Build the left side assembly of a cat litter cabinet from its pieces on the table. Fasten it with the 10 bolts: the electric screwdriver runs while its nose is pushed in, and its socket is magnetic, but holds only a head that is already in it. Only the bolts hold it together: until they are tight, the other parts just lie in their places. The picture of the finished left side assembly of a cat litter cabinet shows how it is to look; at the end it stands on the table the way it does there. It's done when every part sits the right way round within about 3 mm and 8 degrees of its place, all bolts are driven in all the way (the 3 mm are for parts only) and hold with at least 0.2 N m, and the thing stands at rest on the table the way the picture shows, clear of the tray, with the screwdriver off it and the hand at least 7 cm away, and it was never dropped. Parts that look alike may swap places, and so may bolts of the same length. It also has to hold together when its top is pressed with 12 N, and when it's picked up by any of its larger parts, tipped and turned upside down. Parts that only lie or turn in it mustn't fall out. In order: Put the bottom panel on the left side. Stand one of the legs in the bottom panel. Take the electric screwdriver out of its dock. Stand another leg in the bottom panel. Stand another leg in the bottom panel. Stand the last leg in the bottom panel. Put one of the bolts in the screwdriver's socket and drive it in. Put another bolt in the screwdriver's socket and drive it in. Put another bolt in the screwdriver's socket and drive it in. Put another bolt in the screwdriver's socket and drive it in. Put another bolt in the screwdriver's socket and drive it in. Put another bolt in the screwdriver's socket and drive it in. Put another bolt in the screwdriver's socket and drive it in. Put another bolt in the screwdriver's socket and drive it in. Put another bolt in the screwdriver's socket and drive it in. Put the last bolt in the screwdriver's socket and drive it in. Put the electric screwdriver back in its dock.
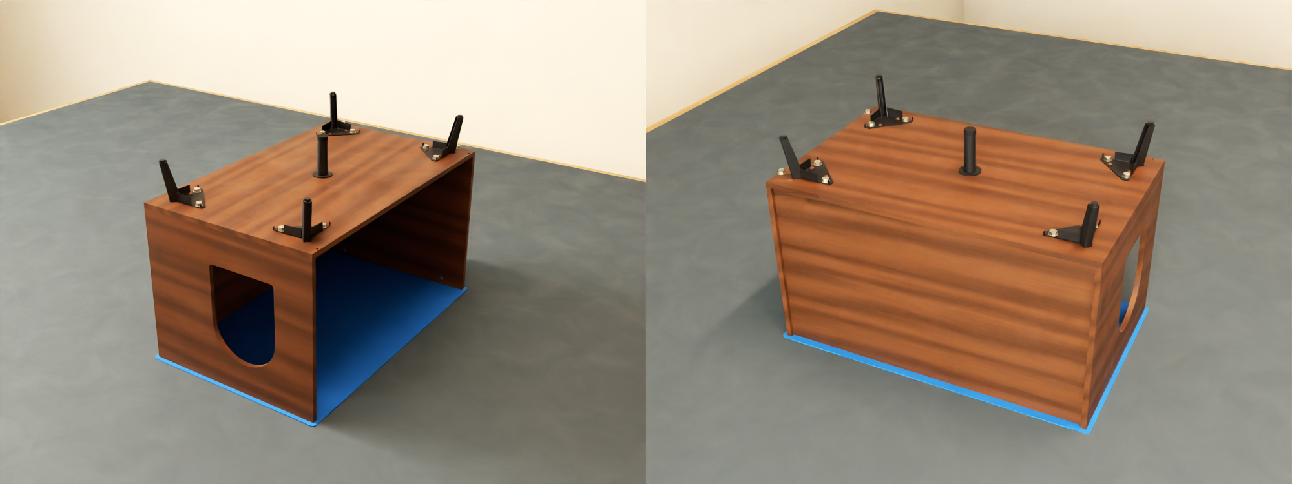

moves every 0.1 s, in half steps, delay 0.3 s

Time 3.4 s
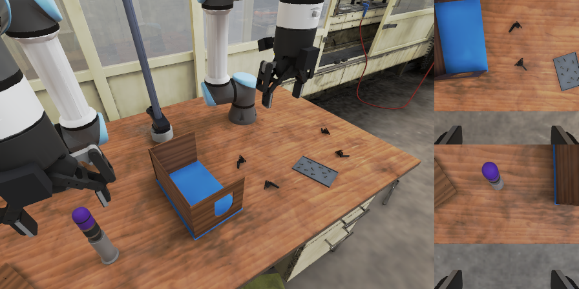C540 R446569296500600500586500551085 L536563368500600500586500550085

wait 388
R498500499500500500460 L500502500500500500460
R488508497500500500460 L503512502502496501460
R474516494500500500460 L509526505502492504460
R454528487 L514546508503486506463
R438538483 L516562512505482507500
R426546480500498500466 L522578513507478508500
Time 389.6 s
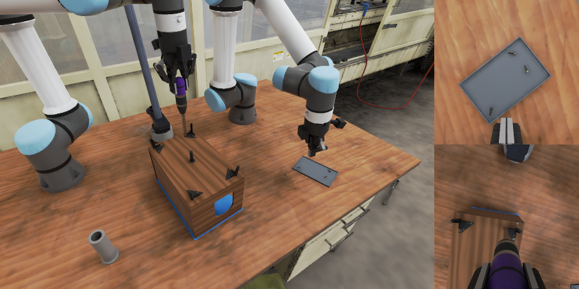C540 R469571407500600501571499571033 L581631398516599505518502402000

hold
hold
hold
hold
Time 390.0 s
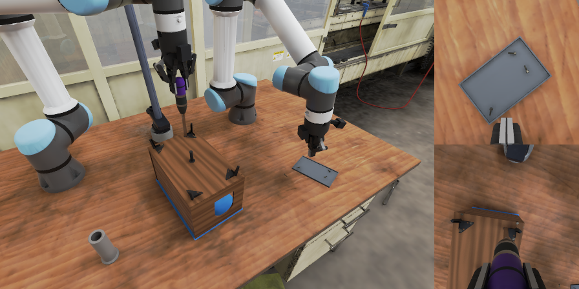C540 R469571407500600501571499571033 L581631398516599505518502402000

hold
hold
hold
hold
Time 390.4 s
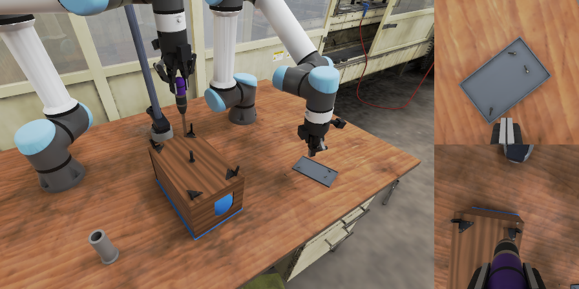C540 R469571407500600501571499571033 L581631398516599505518502402000

hold
hold
hold
hold
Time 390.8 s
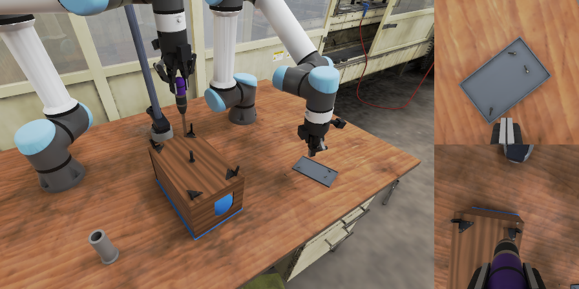C540 R469571407500600501571499571033 L581631398516599505518502402000

hold
hold
hold
hold
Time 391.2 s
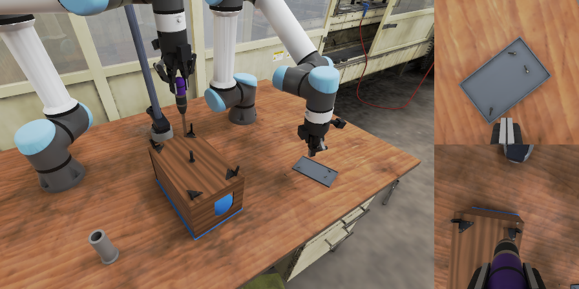C540 R469571407500600501571499571033 L581631398516599505518502402000

hold
hold
hold
hold
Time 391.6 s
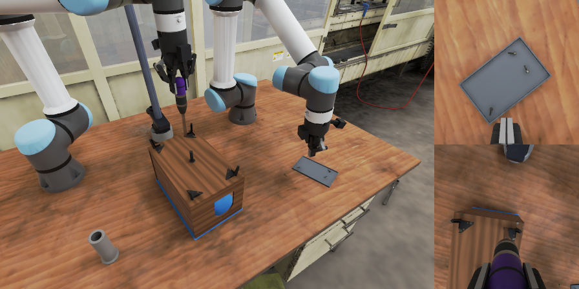C540 R469571407500600501571499571033 L581631398516599505518502402000

hold
hold
hold
hold
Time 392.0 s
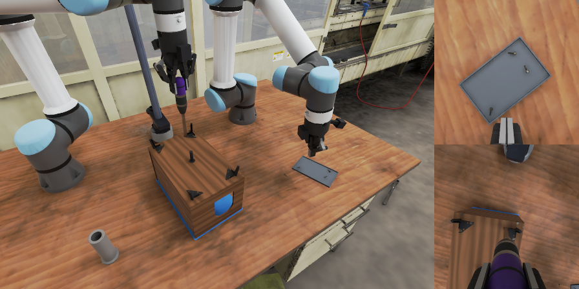C540 R469571407500600501571499571033 L581631398516599505518502402000

hold
hold
hold
hold
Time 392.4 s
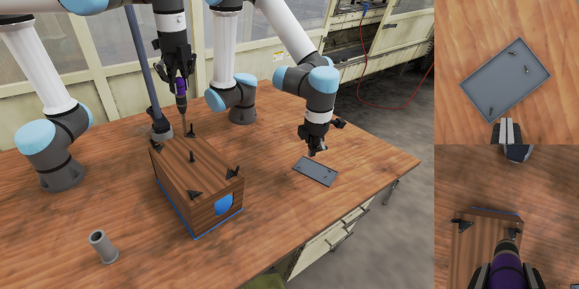C540 R469571407500600501571499571033 L581631398516599505518502402000

hold
hold
hold
hold
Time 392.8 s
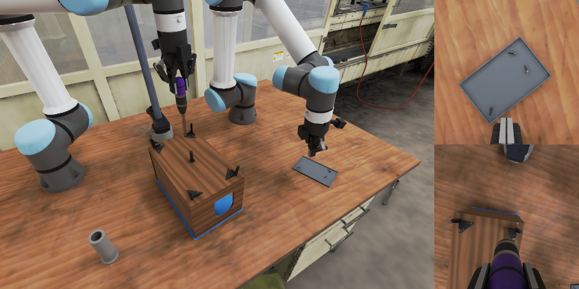C540 R469571407500600501571499571033 L581631398516599505518502402000

hold
hold
hold
hold
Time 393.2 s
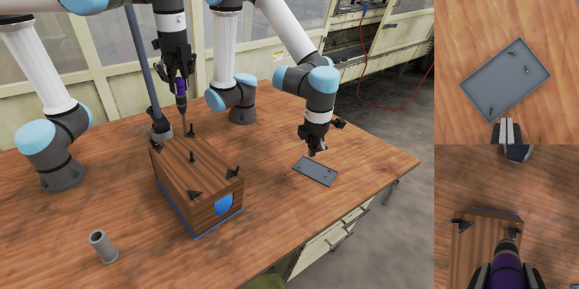C540 R469571407500600501571499571033 L581631398516599505518502402000

hold
hold
hold
hold
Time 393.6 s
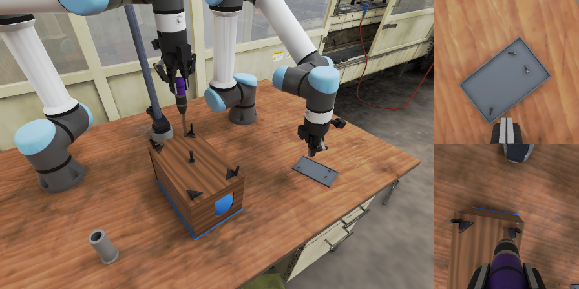C540 R469571407500600501571499571033 L581631398516599505518502402000

hold
hold
hold
hold
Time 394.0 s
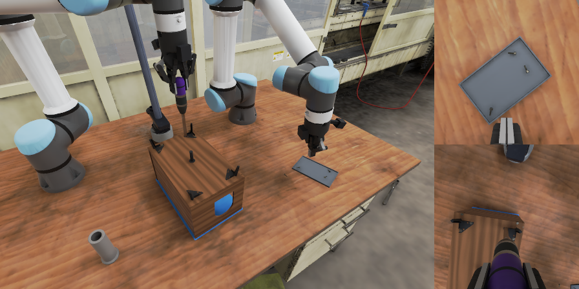C540 R469571407500600501571499571033 L581631398516599505518502402000

hold
hold
hold
hold
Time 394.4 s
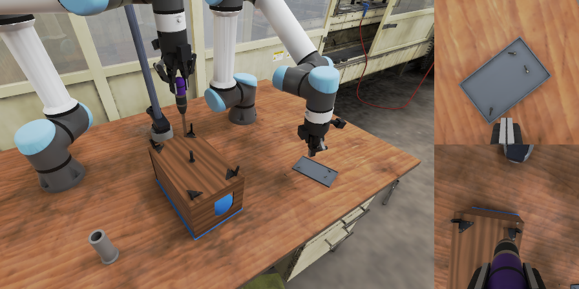C540 R469571407500600501571499571033 L581631398516599505518502402000

hold
hold
hold
hold
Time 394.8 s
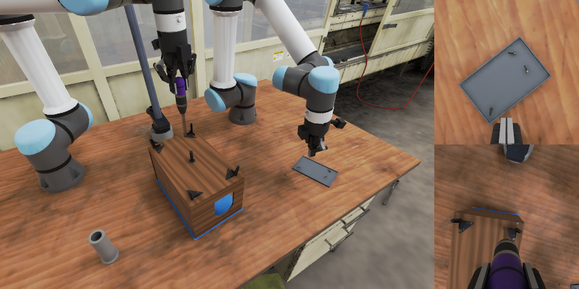C540 R469571407500600501571499571033 L581631398516599505518502402000

hold
hold
hold
hold
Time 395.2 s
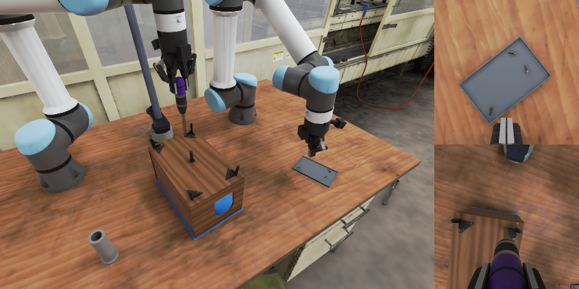C540 R469571407500600501571499571033 L581631398516599505518502402000

hold
hold
hold
hold
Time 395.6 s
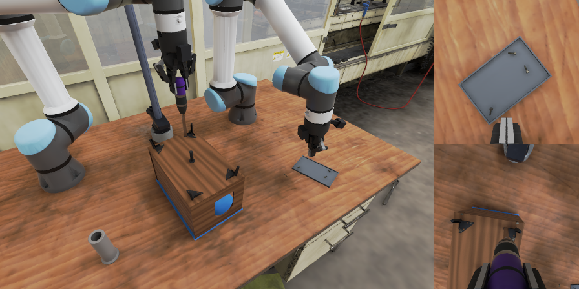C540 R469571407500600501571499571033 L581631398516599505518502402000

hold
hold
hold
hold
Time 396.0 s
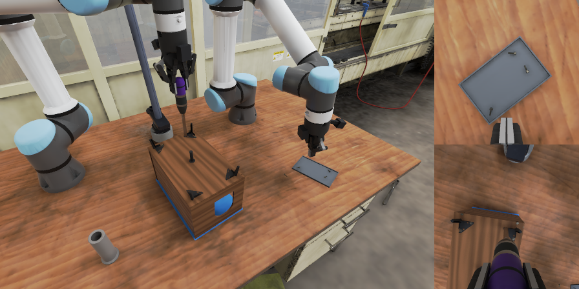C540 R469571407500600501571499571033 L581631398516599505518502402000

hold
hold
hold
hold
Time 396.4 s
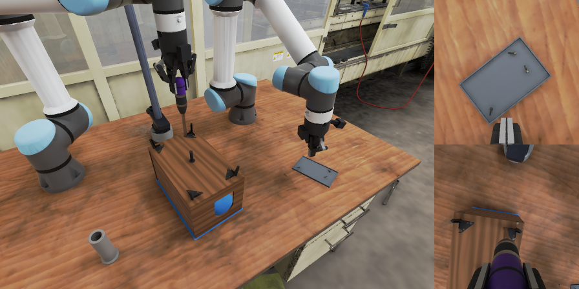C540 R469571407500600501571499571033 L581631398516599505518502402000

hold
hold
hold
hold
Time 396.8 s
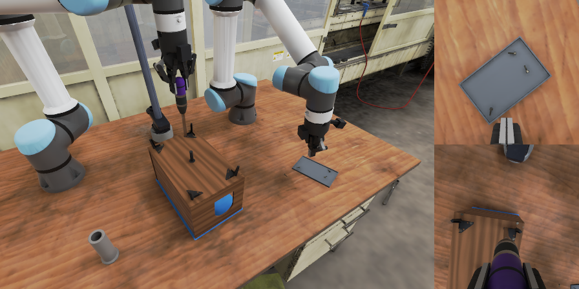C540 R469571407500600501571499571033 L581631398516599505518502402000

hold
hold
hold
hold
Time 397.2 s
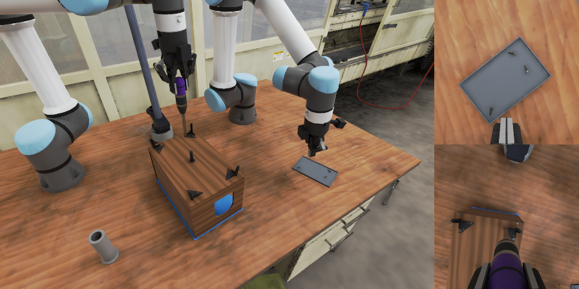C540 R469571407500600501571499571033 L581631398516599505518502402000

hold
hold
hold
hold
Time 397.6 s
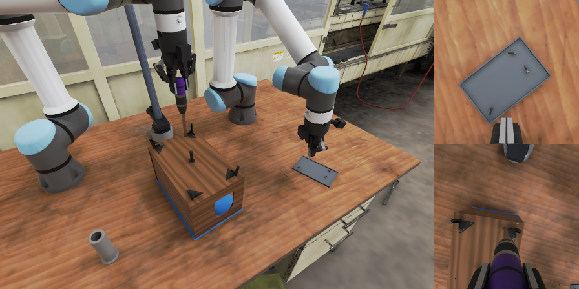C540 R469571407500600501571499571033 L581631398516599505518502402000

hold
hold
hold
hold
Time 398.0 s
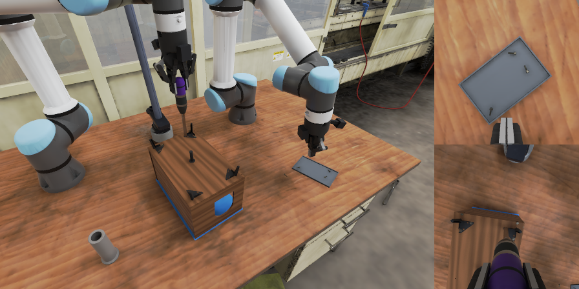C540 R469571407500600501571499571033 L581631398516599505518502402000

hold
hold
hold
hold
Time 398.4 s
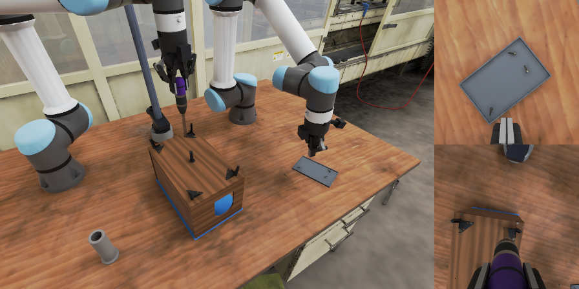C540 R469571407500600501571499571033 L581631398516599505518502402000

hold
hold
hold
hold
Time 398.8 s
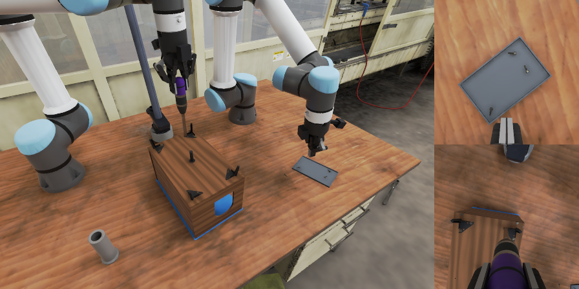C540 R469571407500600501571499571033 L581631398516599505518502402000

hold
hold
hold
hold
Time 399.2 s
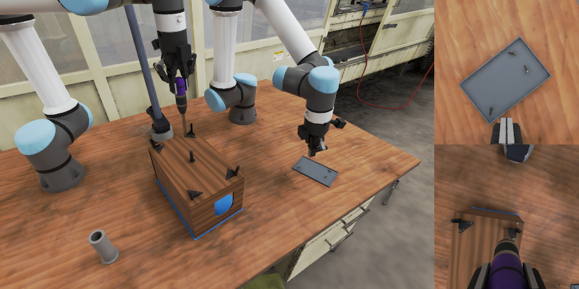C540 R469571407500600501571499571033 L581631398516599505518502402000

hold
hold
hold
hold
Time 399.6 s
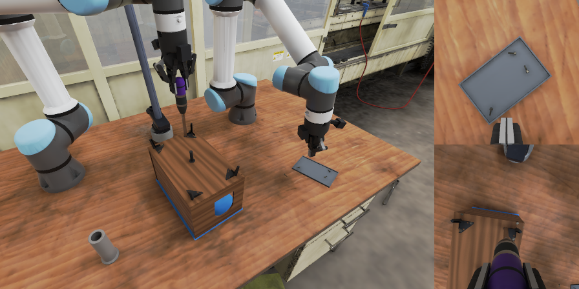C540 R469571407500600501571499571033 L581631398516599505518502402000

hold
hold
hold
hold
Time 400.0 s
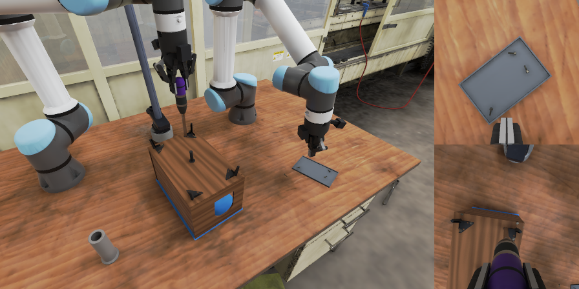C540 R469571407500600501571499571033 L581631398516599505518502402000

hold
hold
hold
hold
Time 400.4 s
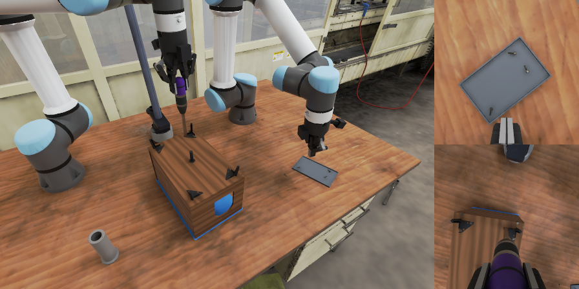C540 R469571407500600501571499571033 L581631398516599505518502402000

hold
hold
hold
hold
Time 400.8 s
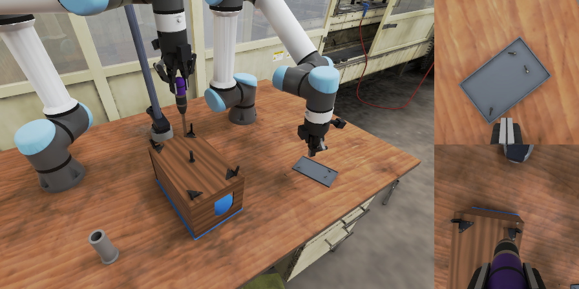C540 R469571407500600501571499571033 L581631398516599505518502402000

hold
hold
hold
hold
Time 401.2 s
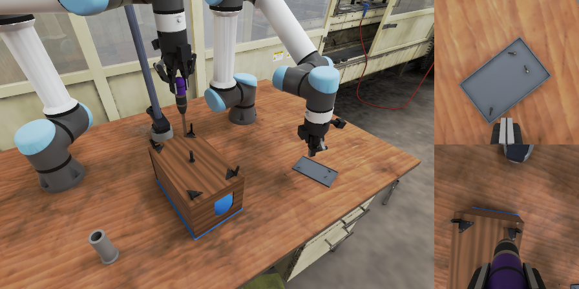C540 R469571407500600501571499571033 L581631398516599505518502402000

hold
hold
hold
hold
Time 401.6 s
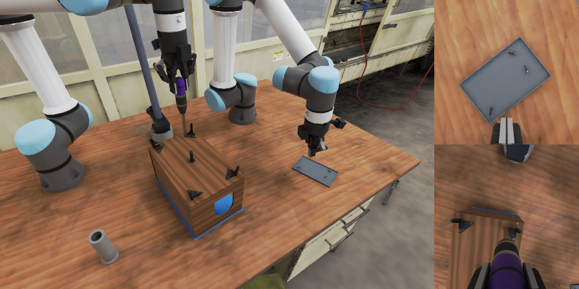C540 R469571407500600501571499571033 L581631398516599505518502402000

hold
hold
hold
hold
